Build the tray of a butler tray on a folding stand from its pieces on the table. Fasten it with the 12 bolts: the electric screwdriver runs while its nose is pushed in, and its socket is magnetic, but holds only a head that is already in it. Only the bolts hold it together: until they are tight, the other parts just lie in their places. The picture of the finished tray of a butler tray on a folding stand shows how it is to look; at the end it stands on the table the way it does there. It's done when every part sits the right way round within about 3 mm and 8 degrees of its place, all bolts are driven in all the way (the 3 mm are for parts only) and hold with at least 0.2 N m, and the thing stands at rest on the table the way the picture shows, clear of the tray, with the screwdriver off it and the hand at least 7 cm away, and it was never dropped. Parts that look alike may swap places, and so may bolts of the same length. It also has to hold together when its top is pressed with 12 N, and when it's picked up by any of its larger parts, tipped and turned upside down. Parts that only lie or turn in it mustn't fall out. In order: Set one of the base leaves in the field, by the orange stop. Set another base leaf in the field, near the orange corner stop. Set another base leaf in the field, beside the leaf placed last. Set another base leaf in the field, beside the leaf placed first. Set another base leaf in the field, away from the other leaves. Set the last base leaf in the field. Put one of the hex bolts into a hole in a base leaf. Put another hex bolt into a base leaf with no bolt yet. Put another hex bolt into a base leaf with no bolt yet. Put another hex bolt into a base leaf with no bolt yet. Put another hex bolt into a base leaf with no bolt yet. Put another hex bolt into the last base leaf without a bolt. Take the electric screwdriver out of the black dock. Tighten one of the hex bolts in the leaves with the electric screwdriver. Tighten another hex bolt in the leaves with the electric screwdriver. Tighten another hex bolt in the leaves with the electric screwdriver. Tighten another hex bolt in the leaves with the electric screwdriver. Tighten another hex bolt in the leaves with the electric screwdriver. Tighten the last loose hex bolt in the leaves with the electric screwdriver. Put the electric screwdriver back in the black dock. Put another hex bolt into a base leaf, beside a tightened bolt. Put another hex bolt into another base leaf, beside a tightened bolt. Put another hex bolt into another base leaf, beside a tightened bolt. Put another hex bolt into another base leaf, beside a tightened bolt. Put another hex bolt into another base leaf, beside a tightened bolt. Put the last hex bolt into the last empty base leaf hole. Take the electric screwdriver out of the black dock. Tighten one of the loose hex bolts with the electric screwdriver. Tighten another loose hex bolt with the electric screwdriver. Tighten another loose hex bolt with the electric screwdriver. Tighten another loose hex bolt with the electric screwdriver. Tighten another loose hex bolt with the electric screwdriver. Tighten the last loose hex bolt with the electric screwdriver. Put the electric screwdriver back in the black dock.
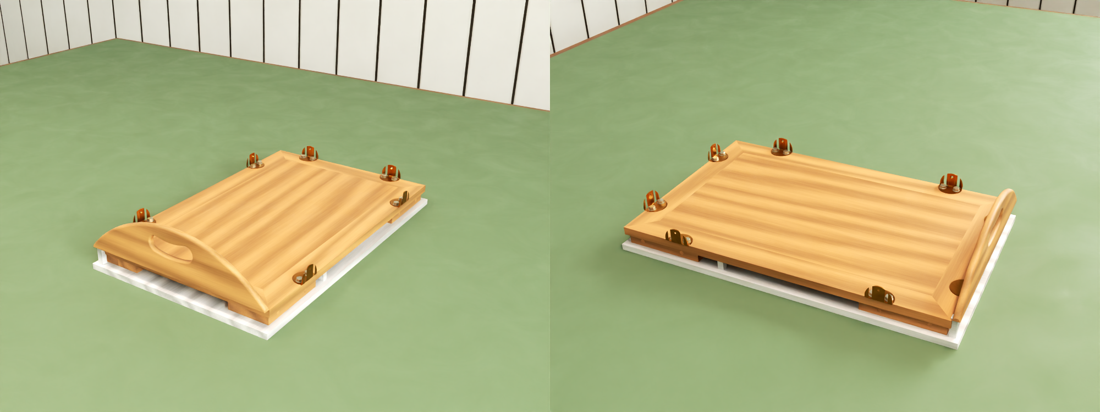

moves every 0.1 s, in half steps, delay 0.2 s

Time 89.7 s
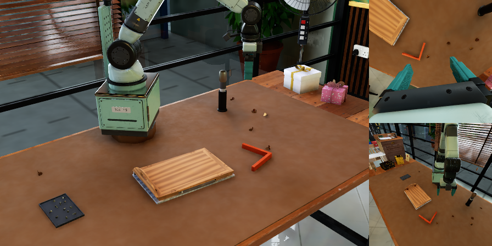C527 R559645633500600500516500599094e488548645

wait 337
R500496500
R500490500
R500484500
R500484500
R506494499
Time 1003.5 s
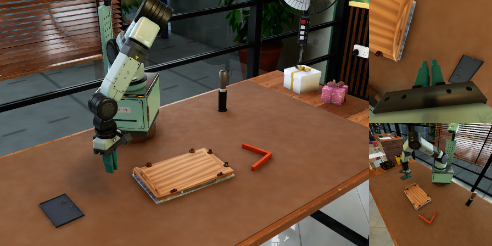C527 R433695545501600499456500410012e473577583

R404540469499520502500
R414552473499514502500
R426554477500510500500
R441548480500506500500
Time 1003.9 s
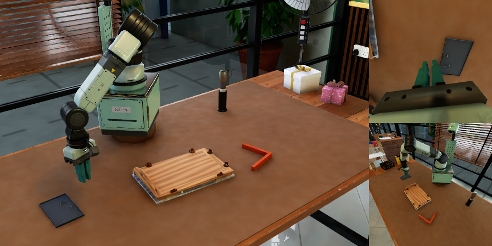C527 R412700538501600500441500419012e461586573

R460536487
R477526494
R491518496
R498512496
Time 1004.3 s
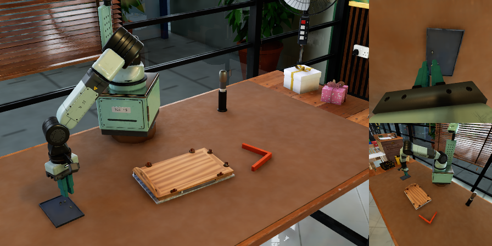C527 R399710534501600500437501423012e450597566

R500508497
hold
hold
hold
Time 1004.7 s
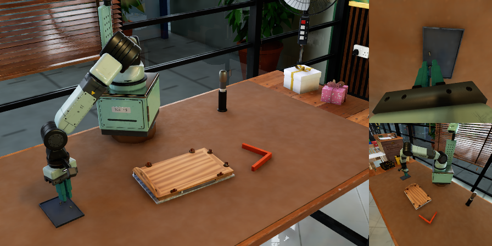C527 R398713533500600500437500422012e449599565

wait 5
R501502498
R504506498
R505508496
R506508495
R505508493
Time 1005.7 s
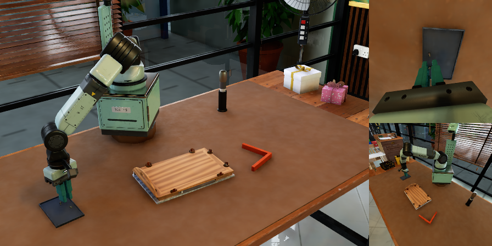C527 R398714533500600500437500422012e449600565

R505510493
R503510495
R504510498
R502510497
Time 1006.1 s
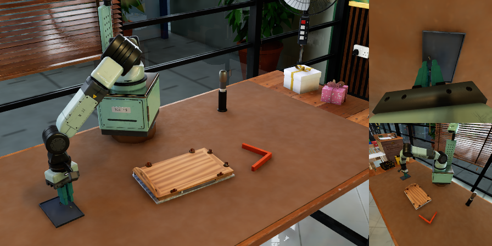C527 R399716531500600500437500422012e449602564

R501512498
R501512498
R501508498
R500506500
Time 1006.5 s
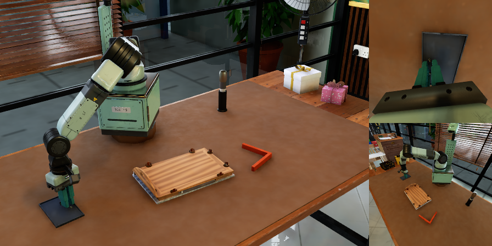C527 R399718531500600500437500422012e449604564

R500504500
hold
R500502500
hold
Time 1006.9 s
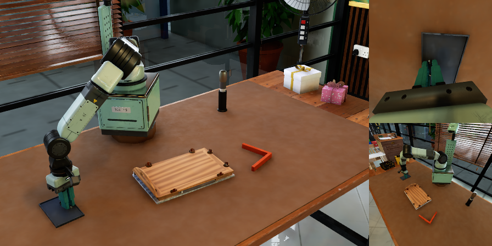C527 R399719531500600500437500422012e449604564

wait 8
R500502500
hold
hold
hold
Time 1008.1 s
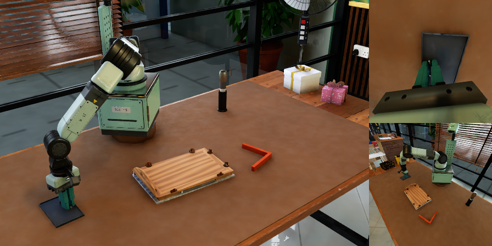C527 R399719531500600500437500422012e449605564

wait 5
R500500500500500500495
hold
hold
R500500500500500500497
hold
hold
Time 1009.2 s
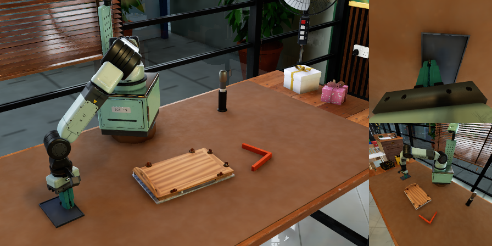C527 R399719531500600500437500422007e449605564

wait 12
R502496501
R502490501
R500484500
R506476502
